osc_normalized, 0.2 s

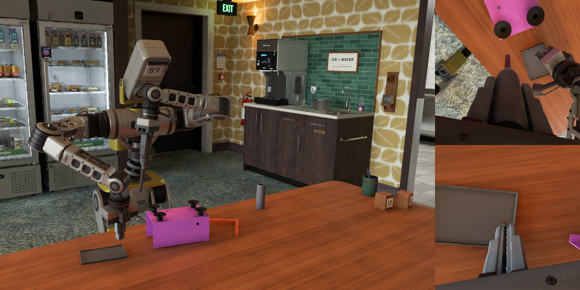R 411 -216 826, -20 6 -98, -15 99 9, 2. L 334 -89 1096, 0 -15 -99, 72 -68 10, 32. Base. Camera 1692 -629 1411, -83 52 -20, 53 85 2

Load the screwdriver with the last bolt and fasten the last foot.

[-0.043, 0.052, 0.036, 0.034, 0.173, -0.119, 1.00, 0.000, 0.000, 0.000, 0.000, 0.000, 0.000, 0.60, 0.000, 0.000, 0.000]
